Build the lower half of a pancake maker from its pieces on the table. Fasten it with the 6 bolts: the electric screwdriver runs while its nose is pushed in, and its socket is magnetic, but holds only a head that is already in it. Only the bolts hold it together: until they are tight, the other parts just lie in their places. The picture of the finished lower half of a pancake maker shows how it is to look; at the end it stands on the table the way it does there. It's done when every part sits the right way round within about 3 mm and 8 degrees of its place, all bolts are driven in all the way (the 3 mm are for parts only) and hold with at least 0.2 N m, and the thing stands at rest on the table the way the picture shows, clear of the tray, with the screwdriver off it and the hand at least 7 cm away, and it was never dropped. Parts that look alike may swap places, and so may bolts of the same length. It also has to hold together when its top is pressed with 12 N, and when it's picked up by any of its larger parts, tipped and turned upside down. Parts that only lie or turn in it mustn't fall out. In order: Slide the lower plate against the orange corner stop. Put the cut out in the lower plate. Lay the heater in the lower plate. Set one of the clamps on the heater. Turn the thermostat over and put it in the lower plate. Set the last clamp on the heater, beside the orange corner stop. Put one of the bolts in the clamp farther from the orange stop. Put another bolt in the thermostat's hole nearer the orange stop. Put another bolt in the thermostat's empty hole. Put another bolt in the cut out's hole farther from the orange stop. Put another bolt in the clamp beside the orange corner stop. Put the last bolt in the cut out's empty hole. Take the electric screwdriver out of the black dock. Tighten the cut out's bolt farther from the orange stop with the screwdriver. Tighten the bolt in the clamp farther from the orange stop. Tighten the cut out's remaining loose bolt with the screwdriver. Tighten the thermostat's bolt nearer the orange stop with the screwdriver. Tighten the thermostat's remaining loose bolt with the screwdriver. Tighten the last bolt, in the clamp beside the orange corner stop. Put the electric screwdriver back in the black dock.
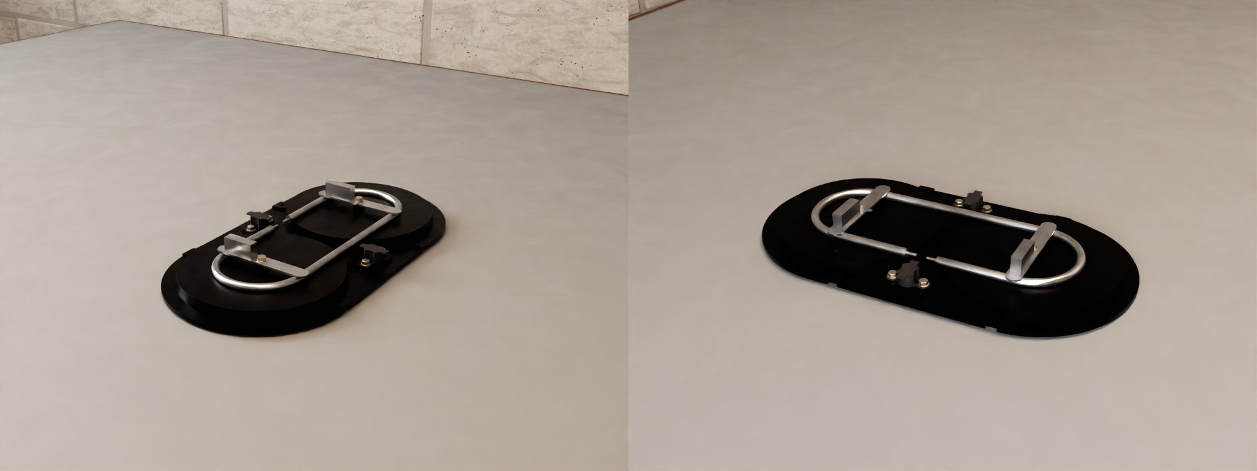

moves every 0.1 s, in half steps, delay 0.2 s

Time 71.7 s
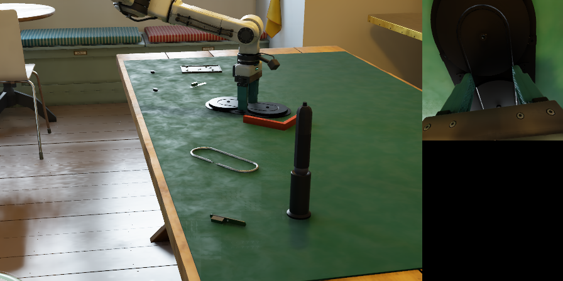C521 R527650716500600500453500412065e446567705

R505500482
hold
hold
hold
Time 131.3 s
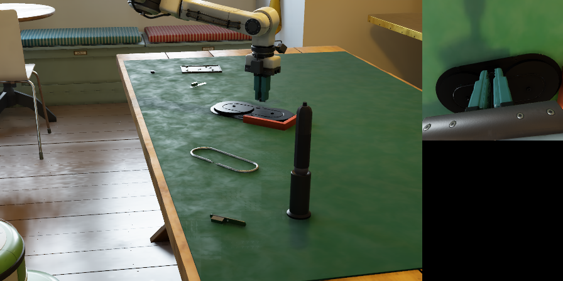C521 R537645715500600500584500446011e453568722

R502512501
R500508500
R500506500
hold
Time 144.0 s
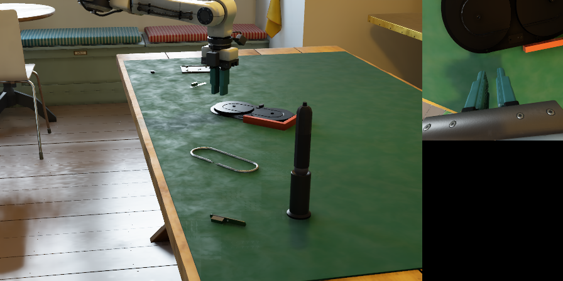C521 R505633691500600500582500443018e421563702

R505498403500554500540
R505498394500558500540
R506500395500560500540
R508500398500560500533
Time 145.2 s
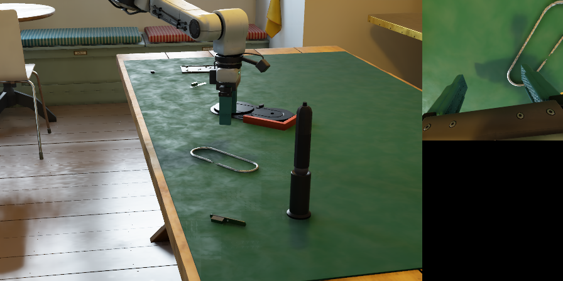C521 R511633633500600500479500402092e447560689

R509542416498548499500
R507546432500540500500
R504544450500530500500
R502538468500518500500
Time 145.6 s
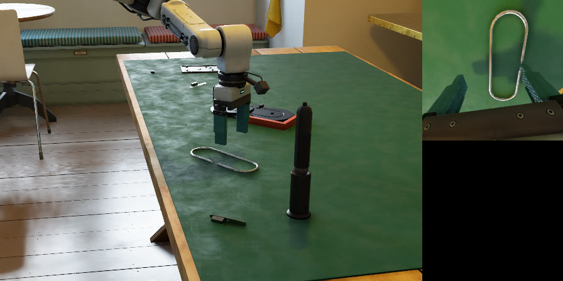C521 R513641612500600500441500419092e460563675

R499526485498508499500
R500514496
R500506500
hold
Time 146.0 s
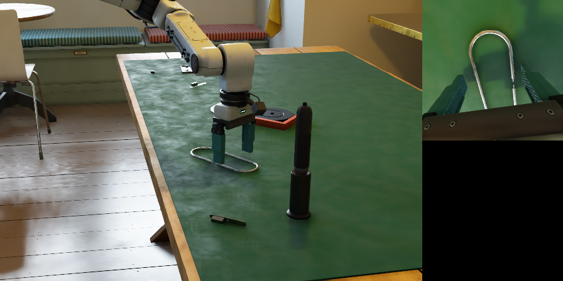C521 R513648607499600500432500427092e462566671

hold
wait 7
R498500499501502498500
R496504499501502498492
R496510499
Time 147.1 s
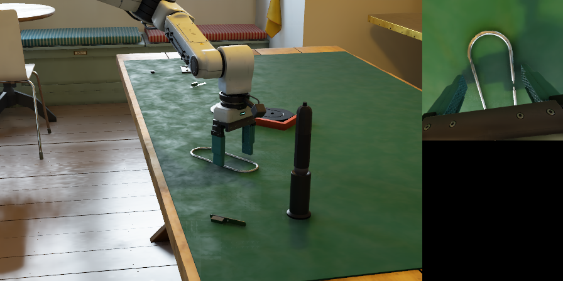C521 R513649607500600500432500427092e462566671

R499512497
R501512498
R500508500
hold
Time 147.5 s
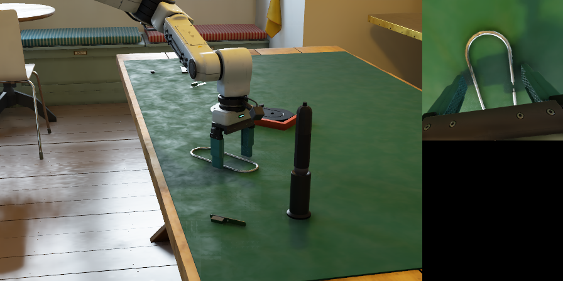C521 R513651606500600500432500427091e462567670

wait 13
R500500500500500500496
hold
hold
hold
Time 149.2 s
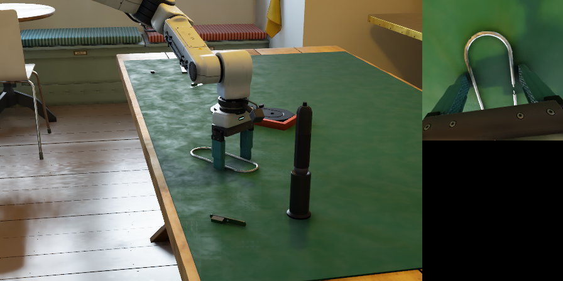C521 R513651606500600500432500427084e462568670

R500500500500500500496
hold
R500500500500500500496
hold
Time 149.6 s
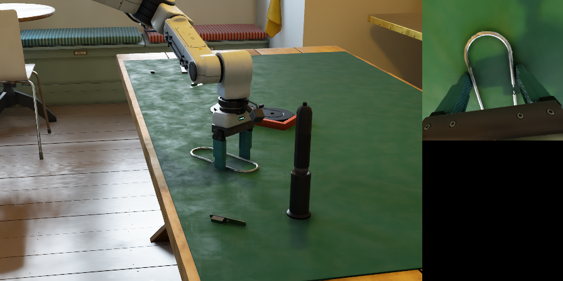C521 R513652606500600500432500427077e462568670

R500500500500500500496
hold
R500500500500500500496
hold
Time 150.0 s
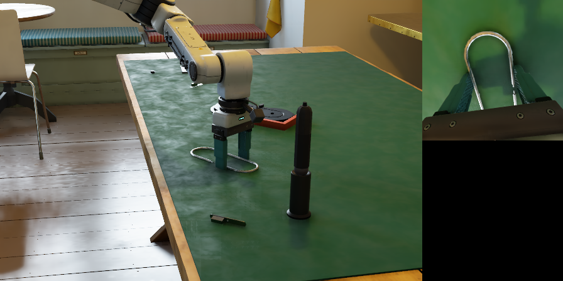C521 R513652606500600500432500427070e462568670

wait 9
R500496500
R500490500
R500478500
R499468502
R501460509500492500500
R503458520500480500500
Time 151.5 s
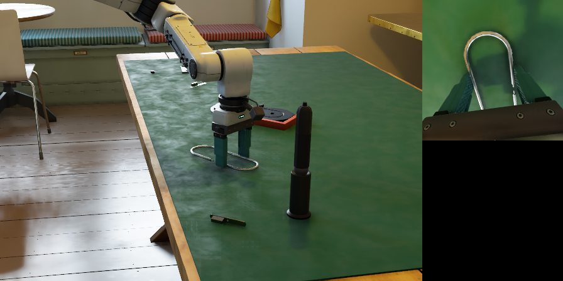C521 R513649606500600500432500427070e462566671

R503458536502466501500
R505460549502452501500e475496531
R506462562500440500500
R509466570500434500500
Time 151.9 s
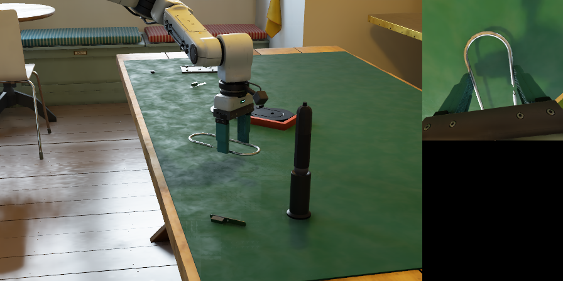C521 R513641610500600500442500419070e460563675

R510468573500432500500
R508472574500430500500
R508478574500430500500
R507486571500430500500
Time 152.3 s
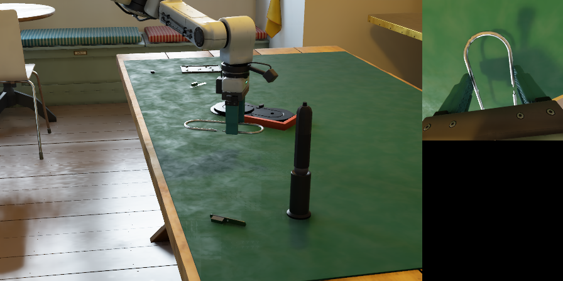C521 R515634624500600500484500401070e453563682

R508492572500430500500
R508498574502430501500
R509500576502432501500
R509500576500432500500
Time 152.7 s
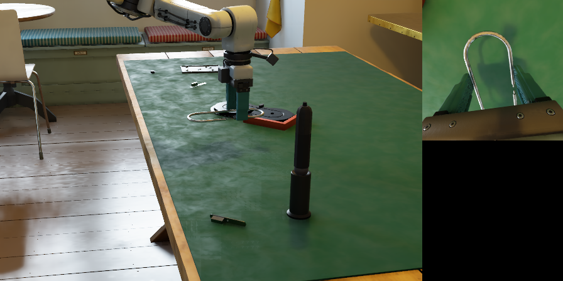C521 R517631641500600500540500409070e445564689

R508498578500430500500
R509498576500430500500
R509498576500430500500
R511498575500432500500
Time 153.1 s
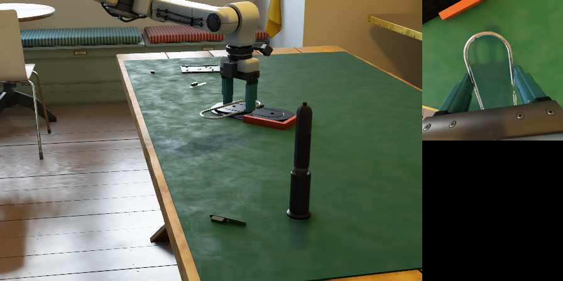C521 R518631657500600500580500440070e439566692

R511500575500432500500
R510500573502430501500
R510504573502430501500
R510508573500430500500
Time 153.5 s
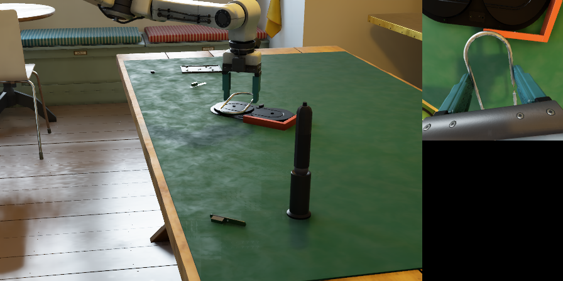C521 R520631673500600500599500486070e437567693

R510516573501430498500
R508522572501432498500
R507526571500432500500
R507528571500432500500
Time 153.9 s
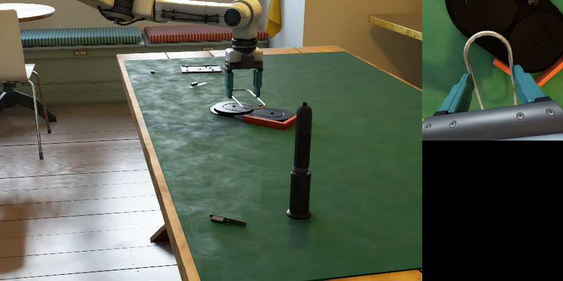C521 R522633686500600500595500530070e437569692

R507524565502438501500
R506520556503446499500
R506514541501460498500
R502512529500474500500
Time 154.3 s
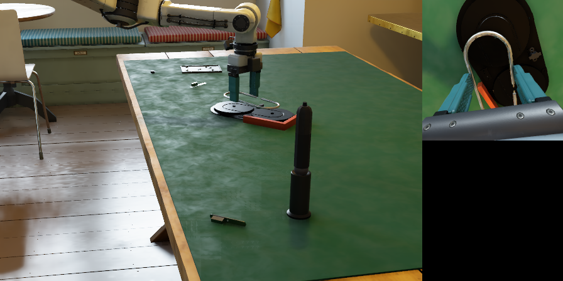C521 R523639701499600500570501571070e439570690

R501506513500488500500
R500500504
hold
R500498500500500500500
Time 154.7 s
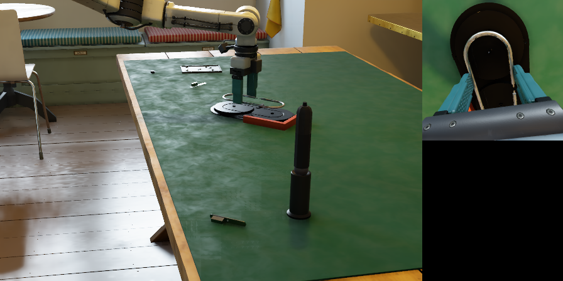C521 R524642707500600500554500584070e442571688

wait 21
R498500499
R498508499
R497516501
R500524500
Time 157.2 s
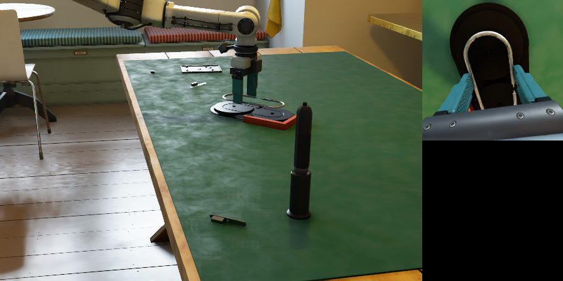C521 R524642707500600500554500584070e441571688

R500524500
R500520500
R499514502
R500508500
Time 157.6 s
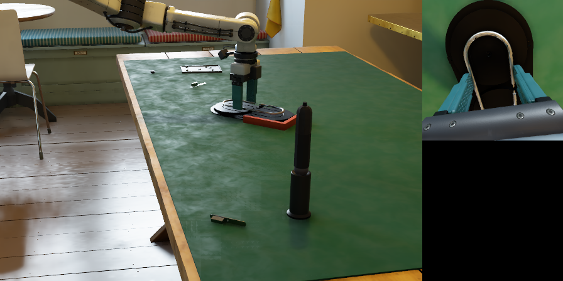C521 R524647708500600500554500584070e442573686

R500506500
hold
R500502500500498500500
hold
hold
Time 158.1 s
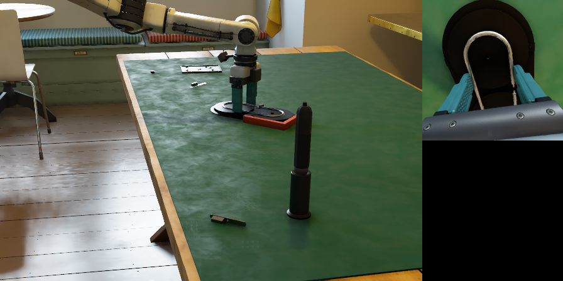C521 R524648708500600500554500584070e443573686

R500502500500500500514
R500502500500500500507
hold
hold
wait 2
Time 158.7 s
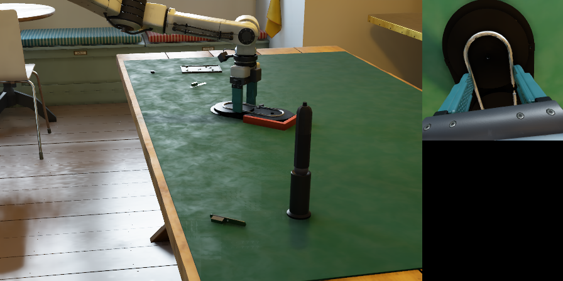C521 R524648708500600500553500585076e443573686

hold
hold
hold
R499502497
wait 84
R500500500
R500494500
R500486496500502500500
R499474491500506500500
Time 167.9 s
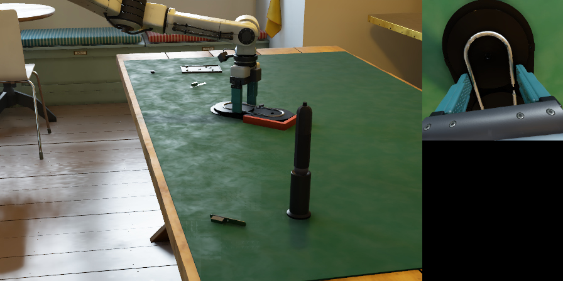C521 R524648708500600500553500585077e443573686

R499466480500516500518
R497460464500528500500
R495460442500542500500
R491462424498556499500
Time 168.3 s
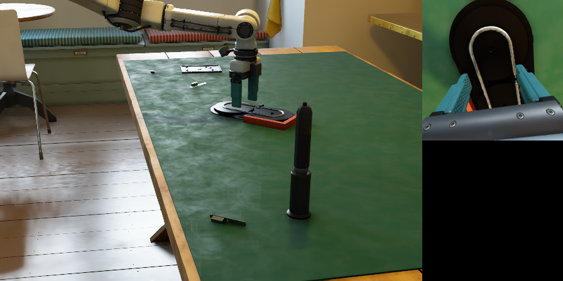C521 R524642703500600500562500578077e440571689

R490466410498566499500
R488466403498570499500
R489466401499572502500
R491466402499572502500e508492501
